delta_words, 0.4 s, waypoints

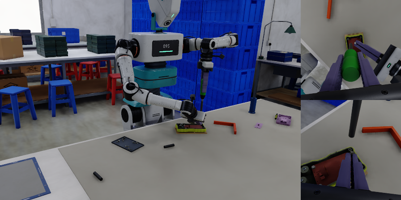R 302 583 1405, 42 59 69, 85 0 -52, 3. L 313 390 1437, -1 100 0, 7 0 -100, 32. Base. Camera 1401, 1 31 95, 100 -3 0

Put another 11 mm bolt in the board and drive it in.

R left 1 up 11 away 19 tipaway 14 cw 18 tipright 12 open 1 L right 4 up 5 ccw 1 close 32 B500500500
